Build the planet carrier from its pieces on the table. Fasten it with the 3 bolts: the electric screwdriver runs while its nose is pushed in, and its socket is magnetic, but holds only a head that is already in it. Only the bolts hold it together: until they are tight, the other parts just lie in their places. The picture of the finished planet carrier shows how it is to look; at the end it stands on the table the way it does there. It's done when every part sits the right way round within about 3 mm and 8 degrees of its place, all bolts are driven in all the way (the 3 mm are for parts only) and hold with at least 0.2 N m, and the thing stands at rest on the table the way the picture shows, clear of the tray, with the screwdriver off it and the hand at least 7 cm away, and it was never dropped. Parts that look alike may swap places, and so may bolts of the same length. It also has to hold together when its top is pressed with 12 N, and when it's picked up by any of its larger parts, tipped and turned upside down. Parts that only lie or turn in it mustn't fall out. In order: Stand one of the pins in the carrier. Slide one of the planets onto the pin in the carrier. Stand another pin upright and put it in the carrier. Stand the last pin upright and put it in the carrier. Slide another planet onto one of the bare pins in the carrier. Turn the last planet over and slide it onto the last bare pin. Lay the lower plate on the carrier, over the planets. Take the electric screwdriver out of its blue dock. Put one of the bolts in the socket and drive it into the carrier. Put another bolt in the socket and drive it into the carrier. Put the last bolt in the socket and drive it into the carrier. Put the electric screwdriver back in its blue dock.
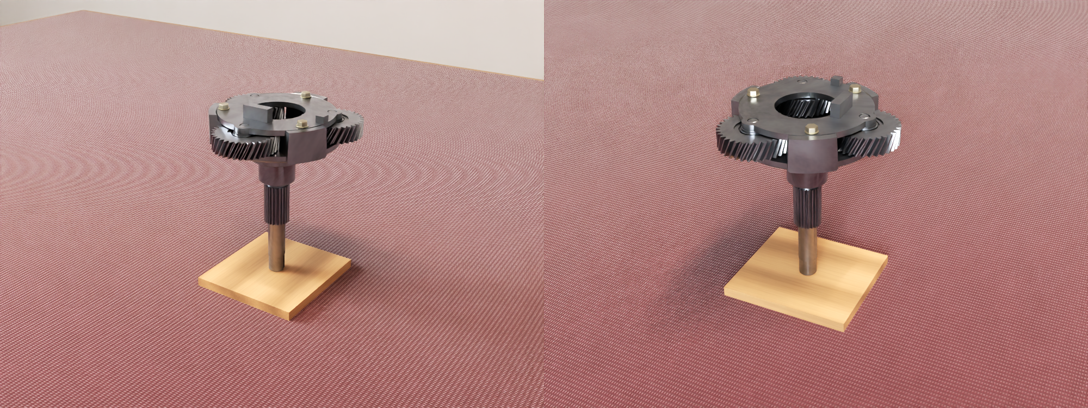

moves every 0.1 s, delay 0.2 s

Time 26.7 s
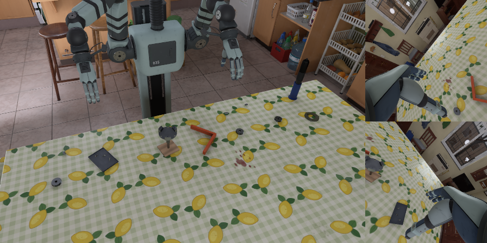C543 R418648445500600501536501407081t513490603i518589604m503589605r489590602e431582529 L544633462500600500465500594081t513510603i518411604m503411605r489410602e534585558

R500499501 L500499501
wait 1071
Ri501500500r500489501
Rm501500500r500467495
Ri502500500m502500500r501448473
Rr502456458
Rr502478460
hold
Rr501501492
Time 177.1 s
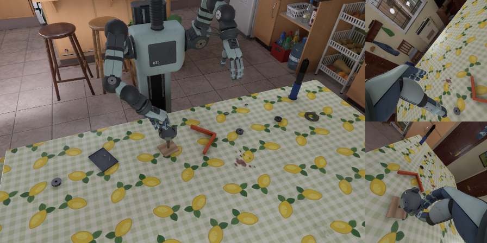C543 R478685438500600500600500507016t513525605i520554605m505554605r491534554e436607489 L544633462500600500465500594081t513510603i518411604m503411605r489410602e534585558

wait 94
R497500500500501500500i500501500m500501500
R492501499500504500500
R483503495500508500500t500498500i500503500m500503500
R473504491499511500500
R464506487499515500500t500497500i500503500m500503500
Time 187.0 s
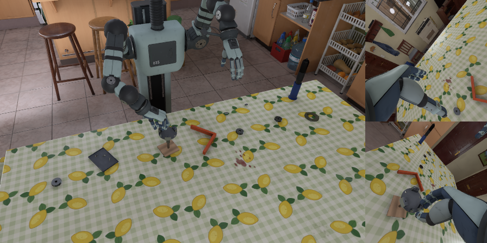C543 R476685437500600500600500503018t513524605i520555605m505555605r492534555e435606489 L544633462500600500465500594081t513510603i518411604m503411605r489410602e534585558

R458506485500518500500t500497500i500503500m500503500
R456506483500519500500t500497500
R457506483500519500500t500496500i500503500m500503500
R458507483500519500500t500497500
R457508483500519500500t500496500i500504500m500504500
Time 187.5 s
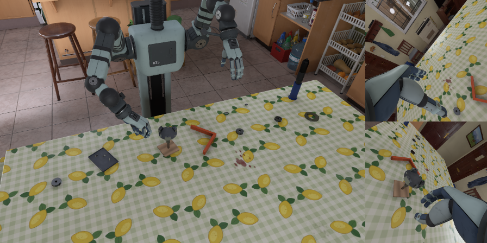C543 R455689428500600500596500473026t513520605i520559605m505559605r492534555e426605488 L544633462500600500465500594081t513510603i518411604m503411605r489410602e534585558

R456508483500519501500t500498500i500502500m500502500
R456507484500519501500t500495500i500504500m500505500
R457506484500519500500t500498500i500502500m500502500
R457507484499519500500t500495500i500505500m500505500
R457507484499519501500t500498500i500502500m500501500
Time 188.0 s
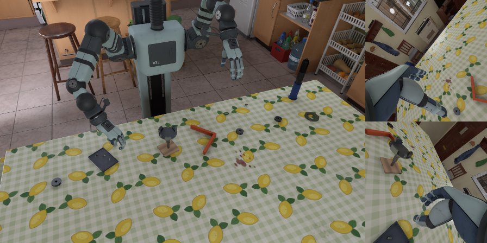C543 R432693419500600501581500441036t512515605i520563606m505564605r492534555e416607486 L543633462500600500465500594081t513510603i518411604m503411605r489410602e534585558

R456507485500519501500t500495500i500504500m500504500
R456507485500519500500t500498500i500501500m500501500
R455507484499519500500t500495500i500505500m500505500
R456506484499519500500t500498500i500502500m500502500
R456506484500519500500t500497500i500503500m500503500
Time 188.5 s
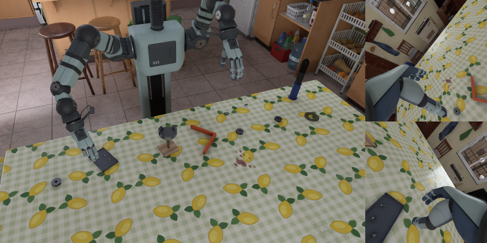C543 R408697409500600500555500416045t512511605i520568606m505568605r492534555e406612483 L543633462500600500465500594081t513510603i518411604m503411605r489410602e534585558

R456508484500519501500i500502500m500502500
R457508483500519501500
R460509484499518500500
R465511487499516500500
R473513492500512501500
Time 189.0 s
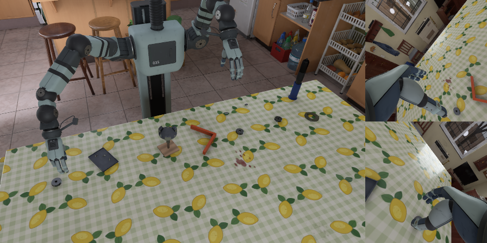C543 R384702399500600501522501403052t512508605i520571606m505572605r492534555e397622480 L543633462500600500465500594081t513510603i518411604m503411605r489410602e534585558

R483515495500507501500
R492515498499504500500
R498512500
R501506501
hold
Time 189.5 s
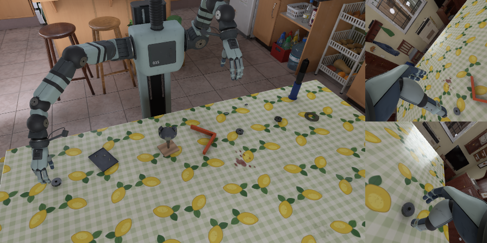C543 R374710395500600500506500400052t512508605i520572606m505572605r492534555e394630478 L543633462500600500465500594081t513510603i518411604m503411605r489410602e534585558

hold
hold
R501499501
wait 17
R501500501
R502501501
R503502502
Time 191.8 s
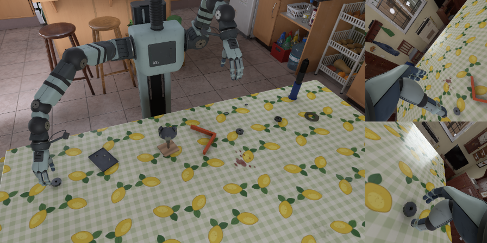C543 R374711395500600500506500400052t512508605i520572606m505572605r492534555e394631478 L543633462500600500465500594081t513510603i518411604m503411605r489410602e534585558

R503503502
R503504502
R503504501
R503504501
R503503501
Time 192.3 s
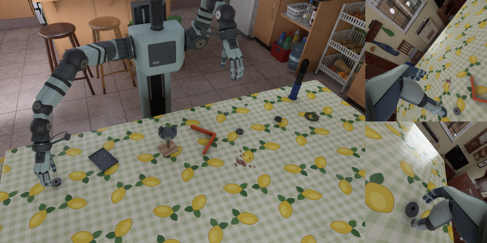C543 R375714395500600500506500400052t512508605i520572606m505572605r492534555e395632477 L543633462500600500465500594081t513510603i518411604m503411605r489410602e534585558

R503503502
R503503502
R502503502
R502504501
R501504501
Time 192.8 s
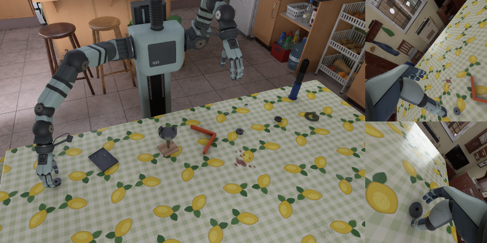C543 R376716395500600500506500400052t512508605i520572606m505572605r492534555e395633476 L543633462500600500465500594081t513510603i518411604m503411605r489410602e534585558

R500504502
R500504502
R501504501
R501502500
R501501501
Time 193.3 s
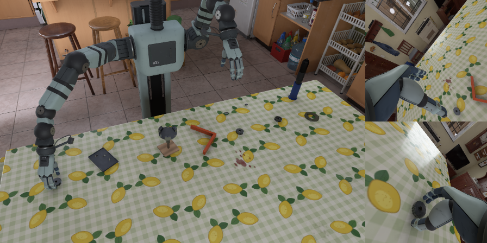C543 R376719395500600500506500400052t512508605i520572606m505572605r492534555e395635476 L543633462500600500465500594081t513510603i518411604m503411605r489410602e534585558

hold
R500500502
hold
R501500501
R501500501
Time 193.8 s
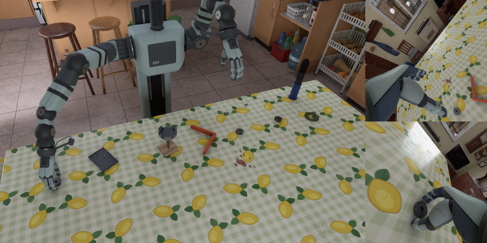C543 R376720395500600500506500400052t512508605i520572606m505572605r492534555e395635476 L543633462500600500465500594081t513510603i518411604m503411605r489410602e534585558

R501499501
hold
R500499501
hold
hold
hold
hold
hold
Rm500501500
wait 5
Rt500501500m500499500
Rt500504500i500496500m500496500
Rm500495500
Rt500504500i500496500
Rt501506500
R501500501t501514498i499494499m500494499r500500498
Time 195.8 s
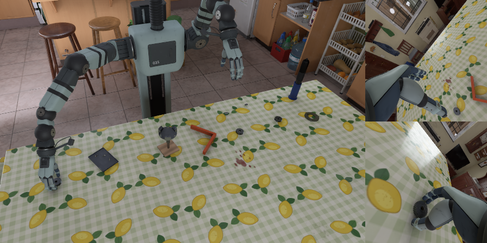C543 R376720395500600500506500400046t512510605i520568606m505568605r492534555e395636476 L543633462500600500465500594081t513510603i518411604m503411605r489410602e534585558

Rt502521496i499490499m500491498
Rt501516497r500500498
Rt500506500i500495500m500495500r500500498
R500499502t500506499r500500498
Rt500507499i500495499r500500498
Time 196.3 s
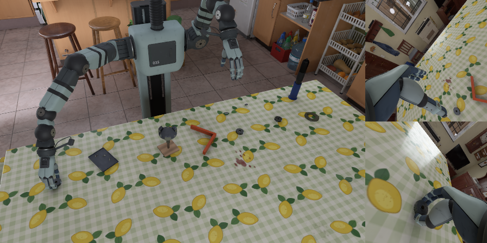C543 R376720395500600500506500400033t513519604i519564605m505563604r492534553e395636476 L543633462500600500465500594081t513510603i518411604m503411605r489410602e534585558

R500500502t501514497i499492499m500493498r500500498
Rt501517495i499490498m500491497r500500498
Rt501519495i499489498m500489497r500500498
Rr500501498
Rr500501498
hold
Rr500501499
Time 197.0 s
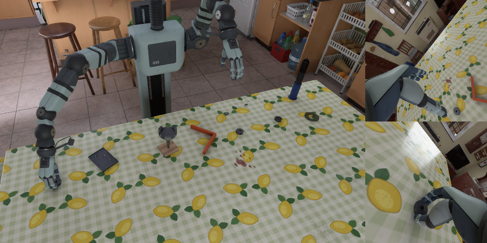C543 R376720395500600500506500400032t513519604i520563605m506562605r492535548e395636476 L543633462500600500465500594081t513510603i518411604m503411605r489410602e534585558

hold
hold
hold
hold
hold
hold
hold
hold
hold
hold
hold
hold
hold
hold
hold
hold
Rt502519495
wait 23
R501499502
R501497501
R501495501
R502491501500499500500
R503486503500498500500
R510483506500495500500
R519481509500491500500
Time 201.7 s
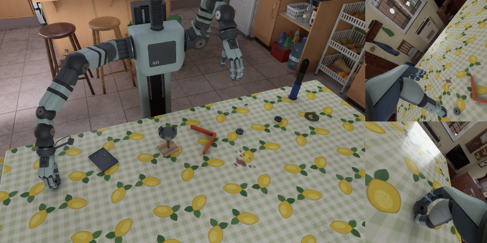C543 R376718395500600500507500400032t514518604i520563605m506562605r492536547e395633476 L543633462500600500465500594081t513510603i518411604m503411605r489410602e534585558

R527482511500487500500
R532485513500484500500e507482505
R535487515500482500500
R537487515500481500500
R538487515500481500500
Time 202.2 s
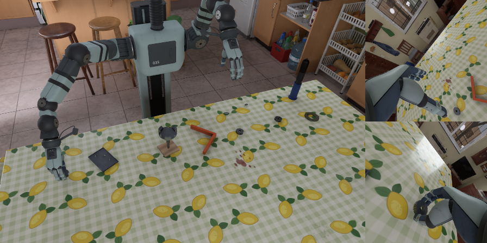C543 R389710400500600500529500404032t514518604i520563605m506562605r492536547e399623479 L544633462500600500465500594081t513510603i518411604m503411605r489410602e534585558

R539487516500481500500
R538487517500481500500
R536487517500481500500
R536488517500481499500
R537488516500481499500
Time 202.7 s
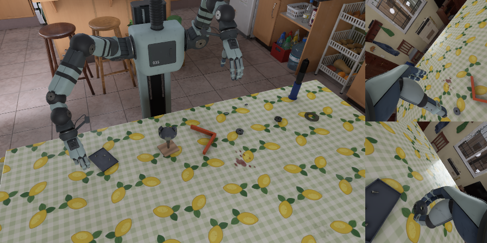C543 R409704408500600500560500420032t514518604i520563605m506562605r492536547e406615481 L543633462500600500465500594081t513510603i518411604m503411605r489410602e534585558

R538487516500481500500
R539486517500480500500t501519495
R539486517500480500500
R538486516500481500500
R538487516501481500500
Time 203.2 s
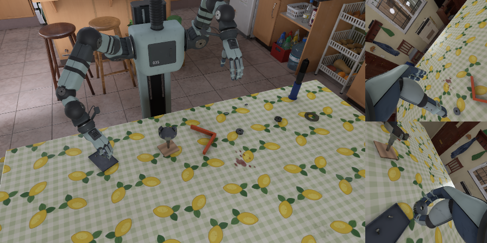C543 R429698417500600500585500447031t513518604i520563605m506562605r492536547e414611483 L543633462500600500465500594081t513510603i518411604m503411605r489410602e534585558

R537487517501481500500
R537487517500481500500
R537487517500482499500
R537488517500481499500
R537488516500481500500
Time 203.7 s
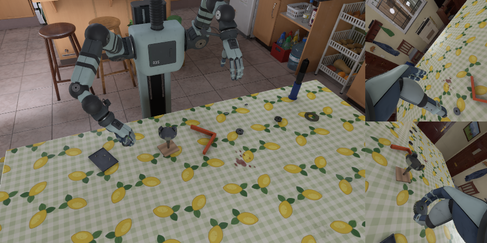C543 R449691426500600500598500480031t513518604i520563605m506562605r492536547e421609484 L543633462500600500465500594081t513510603i518411604m503411605r489410602e534585558

R537487516500481500500
R538487516500481500500
R536489515500482500500
R533492513500483500500
R526497510500487499500
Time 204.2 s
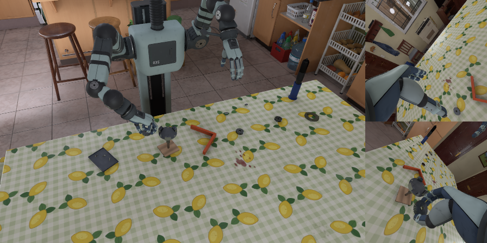C543 R469685434500600500599500515031t513518604i520563605m506562605r492536547e429610484 L544633462500600500465500594081t513510603i518411604m503411605r489410602e534585558

R517504508500491499500
R508508505500495500500
R502509503
R500506502
hold
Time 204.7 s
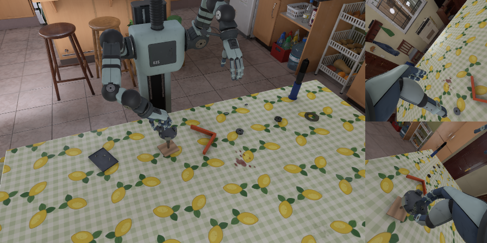C543 R479686438500600500594500533031t513518604i520563605m506562605r492536547e433614482 L544633462500600500465500594081t513510603i518411604m503411605r489410602e534585558

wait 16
Ri498489498
hold
hold
hold
hold
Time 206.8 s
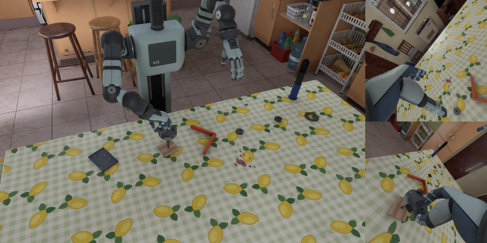C543 R479687438500600500595500532031t513518604i519562605m506561605r492536547e433614482 L544633462500600500465500594081t513510603i518411604m503411605r489410602e534585558

hold
hold
Ri499490498
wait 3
Rt500519495
hold
hold
Rt501519495
hold
hold
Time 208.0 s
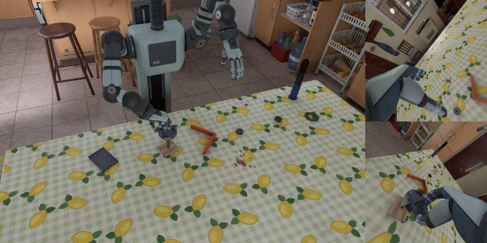C543 R479687438500600500595500532031t513518604i519562605m506562605r492536547e433614482 L544633462500600500465500594081t513510603i518411604m503411605r489410602e534585558

hold
hold
hold
Rt502519495
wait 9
R500500501
R499503501
R499507501
R499510501
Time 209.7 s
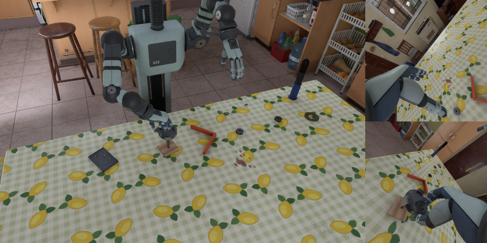C543 R478688438500600500595500533031t513518604i519562605m506562605r492536547e433615482 L544633462500600500465500594081t513510603i518411604m503411605r489410602e534585558

R499510501
R499509501
R500507501
hold
R501501501
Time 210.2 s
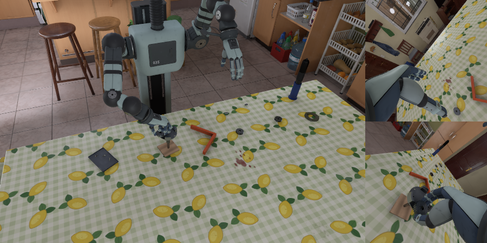C543 R478693437500600500595500533031t513518604i519562605m506562605r492536547e434617481 L544633462500600500465500594081t513510603i518411604m503411605r489410602e534585558

hold
R500501502
hold
R499500502
hold
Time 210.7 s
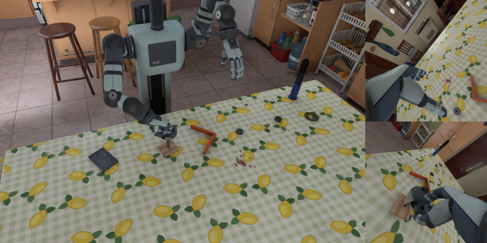C543 R478693437500600500595499532031t513518604i519562605m506561605r492536547e434617481 L544633462500600500465500594081t513510603i518411604m503411605r489410602e534585558

hold
R500500501
hold
hold
R500500501t501519495
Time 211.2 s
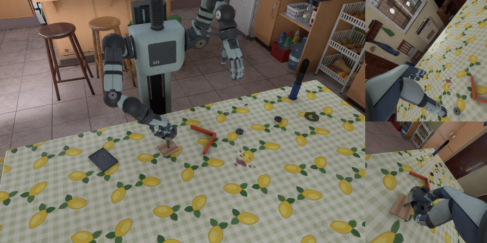C543 R478693437500600500595500533031t513518604i519562605m506561605r492536547e434617481 L544633462500600500465500594081t513510603i518411604m503411605r489410602e534585558

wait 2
R501500502
hold
R500500502
R499500502
hold
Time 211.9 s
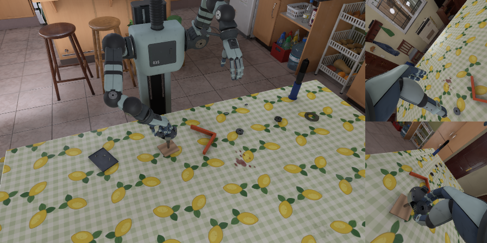C543 R478693437500600500595500532031t513518604i519562605m506561605r492536547e434617481 L544633462500600500465500594081t513510603i518411604m503411605r489410602e534585558

R499500501
hold
R499500500
Rm500490497
R500500500
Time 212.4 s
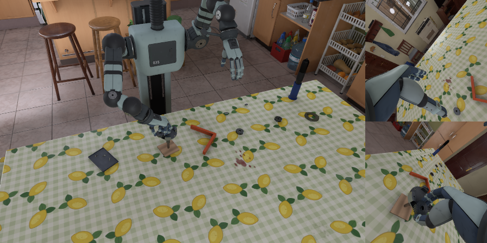C543 R478693437500600500595500533031t513518604i519562605m505562605r492536547e434617481 L544633462500600500465500594081t513510603i518411604m503411605r489410602e534585558

R500500501
R500500502
hold
hold
hold
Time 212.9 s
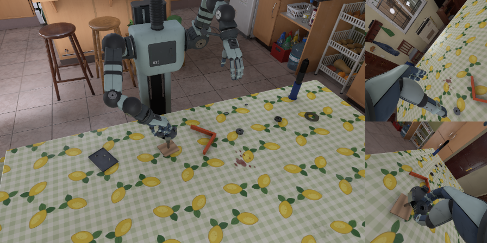C543 R478693437500600500595500532031t513518604i519562605m506561605r492536547e434617481 L544633462500600500465500594081t513510603i518411604m503411605r489410602e534585558

hold
hold
hold
hold
hold
hold
hold
hold
hold
hold
hold
hold
hold
hold
hold
hold
Rt502519495
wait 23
Rt501519495
R501500502i500490498
hold
R501499502500500501500
R501500502
hold
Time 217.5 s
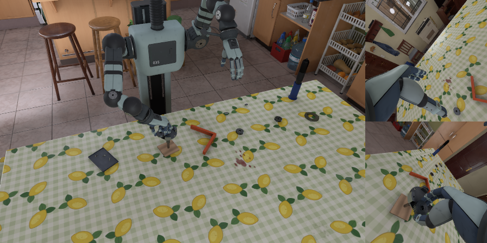C543 R478693438500600500595500532031t513518604i521562605m506561605r492536547e434617481 L544633462500600500465500594081t513510603i518411604m503411605r489410602e534585558

hold
Rt502519495
R499500501
hold
hold
R500499501
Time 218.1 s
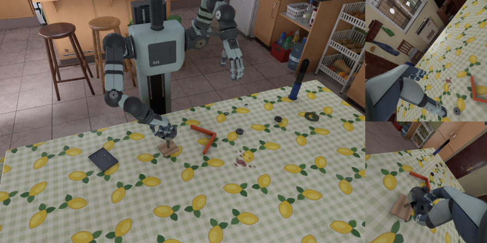C543 R478693438499600500595500533031t513518604i521562605m506561605r492536547e434617481 L544633462500600500465500594081t513510603i518411604m503411605r489410602e534585558

R501500501
hold
R501500501
R500500502i498490498
R500501502t502519495
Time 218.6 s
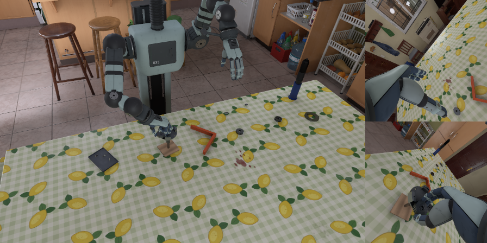C543 R479694437499600500595500532031t513518604i521562605m506561605r492536547e435617481 L544633462500600500465500594081t513510603i518411604m503411605r489410602e534585558

hold
R499501502m499490496
hold
R499500501
R499500500m500491497
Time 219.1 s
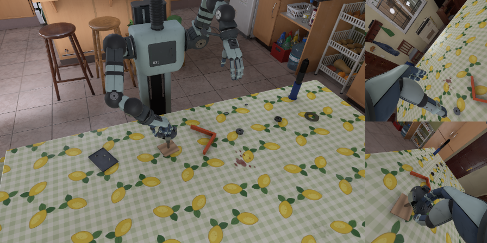C543 R478694438499600501595500532031t514518604i520562605m505561605r492536547e435617481 L544633462500600500465500594081t513510603i518411604m503411605r489410602e534585558

R500501500
hold
R501501501
hold
R501501502
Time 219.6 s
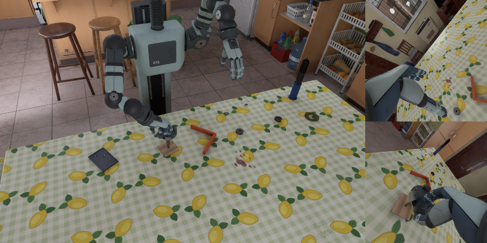C543 R478695437500600500595500533031t514518604i520562605m505561604r492536547e435618480 L544633462500600500465500594081t513510603i518411604m503411605r489410602e534585558

R500501502t500519495
hold
hold
hold
hold
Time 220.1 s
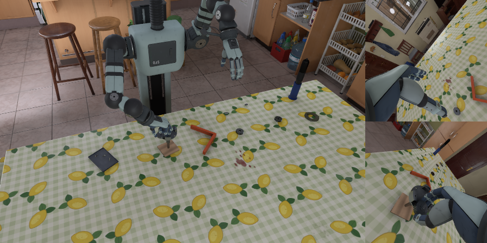C543 R479695437500600500595500532031t514518604i520562605m505561604r492536547e435618480 L544633462500600500465500594081t513510603i518411604m503411605r489410602e534585558

hold
Re494501499
hold
R499500502
hold
Rt501520495
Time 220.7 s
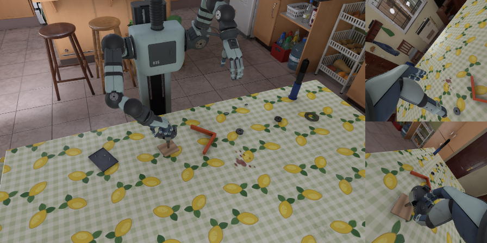C543 R479695438500600500595500532031t513518604i520562605m505561604r492536547e433617480 L544633462500600500465500594081t513510603i518411604m503411605r489410602e534585558

hold
Rt501519495
Rt501520495
hold
hold
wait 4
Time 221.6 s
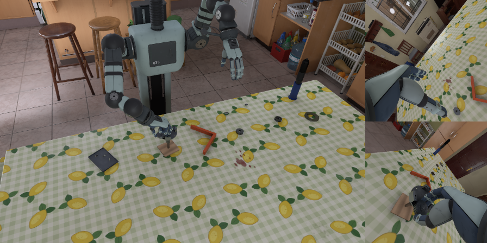C543 R479695438500600500595500532031t513518604i520562605m505561604r492536547e433617480 L544633462500600500465500594081t513510603i518411604m503411605r489410602e534585558

hold
hold
hold
hold
hold
hold
hold
hold
hold
hold
hold
Rm500492498
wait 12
R500501501
R500502501
hold
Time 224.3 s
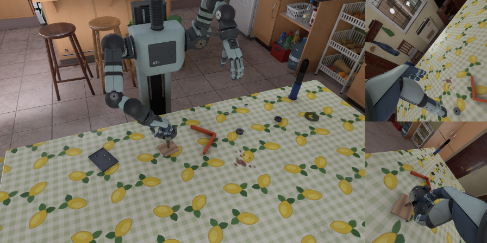C543 R479695438500600500595500532031t513518604i520562605m505561605r492536547e433617480 L544633462500600500465500594081t513510603i518411604m503411605r489410602e534585558

R500503501
hold
hold
R500503501
Ri498490498
